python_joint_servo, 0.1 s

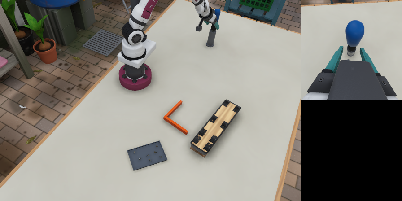R joints -55 27 116 91 17 -117, 236 442 907, 13 63 -77, 98 -22 -1, 55. Camera 539 -804 1764, -31 55 -78, 87 49 1
arm.servo_j([-0.959, 0.479, 2.033, 1.592, 0.292, -2.050])
arm.gripper.move(0.055)

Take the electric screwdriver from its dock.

arm.servo_j([-0.979, 0.535, 1.965, 1.582, 0.276, -2.015])
